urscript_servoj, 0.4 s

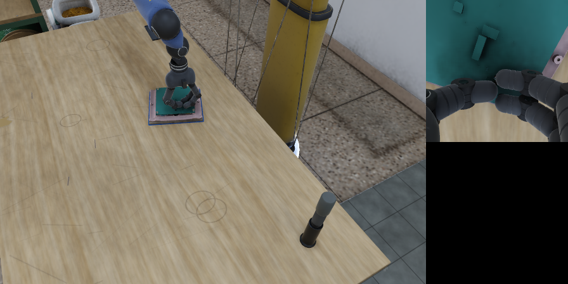R joints 72 3 -111 97 -70 -21 9, 528 170 808, 0 0 -100, -100 8 0, 0, tips 0 -11 159, 15 8 160, -15 9 160. Torso joints 894. Base. Camera 895 1080 1696, -32 -58 -75, -88 48 1
servoj([1.2530, 0.0453, -1.9405, 1.6896, -1.2252, -0.3617, 0.1509])
rq_move(255)
set_thumb([0.000, -0.011, 0.159])
set_index([0.015, 0.008, 0.160])
set_middle([-0.015, 0.009, 0.160])
set_torso([0.894])
set_base([0.000, 0.000, 0.0000])

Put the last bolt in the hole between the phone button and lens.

servoj([1.2483, 0.0428, -1.9431, 1.6839, -1.2216, -0.3651, 0.1480])
set_thumb([0.000, -0.010, 0.158])
set_index([0.015, 0.007, 0.160])
set_base([0.000, 0.000, 0.0002])
